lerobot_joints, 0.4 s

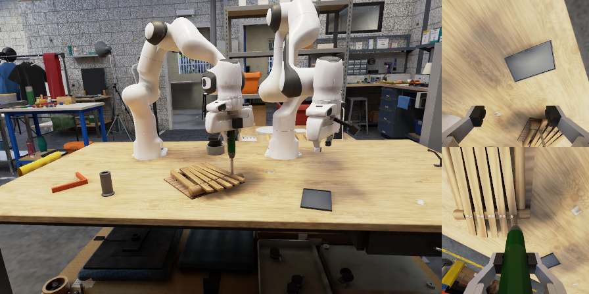R joints 81 24 -31 113 16 48 1, 438 121 189, 1 0 -100, -65 76 0, 29. L joints -19 1 9 143 0 36 -135, 520 440 180, -1 0 -100, 82 -57 0, 80. Camera 1460 198 436, -96 -11 -26, -10 99 -4
{"right_j1.pos": 80.9, "right_j2.pos": 23.8, "right_j3.pos": -30.8, "right_j4.pos": 112.5, "right_j5.pos": 16.0, "right_j6.pos": 47.7, "right_j7.pos": 1.2, "right_grip.pos": 36, "left_j1.pos": -19.2, "left_j2.pos": 1.0, "left_j3.pos": 9.4, "left_j4.pos": 142.9, "left_j5.pos": -0.1, "left_j6.pos": 36.4, "left_j7.pos": -134.7, "left_grip.pos": 100}

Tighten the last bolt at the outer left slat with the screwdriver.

{"right_j1.pos": 80.7, "right_j2.pos": 24.2, "right_j3.pos": -30.5, "right_j4.pos": 112.9, "right_j5.pos": 16.5, "right_j6.pos": 46.7, "right_j7.pos": 0.8, "right_grip.pos": 0, "left_j1.pos": -19.2, "left_j2.pos": 1.0, "left_j3.pos": 9.4, "left_j4.pos": 142.9, "left_j5.pos": -0.1, "left_j6.pos": 36.4, "left_j7.pos": -134.7, "left_grip.pos": 100}
